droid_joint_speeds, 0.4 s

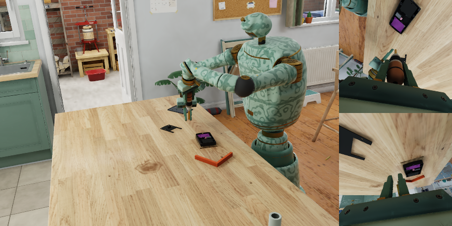R joints 73 45 -78 107 97 -56 -5, 509 -72 850, 17 64 -75, -96 26 0, 15. L joints 99 21 -77 83 134 -101 18, 531 11 995, -11 -40 -91, 95 21 -21, 35. Torso joints 258. Base. Camera 1096 1550 1566, -26 -89 -37, -95 31 -6

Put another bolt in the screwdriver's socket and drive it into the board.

[0.13, 0.39, 0.00, 0.27, 0.22, -0.24, 0.24, 0.86, 0.22, 0.03, -0.23, 0.44, -0.03, -0.10, 0.48, 1.00, 0.000, 0.000, 0.000, 0.000]
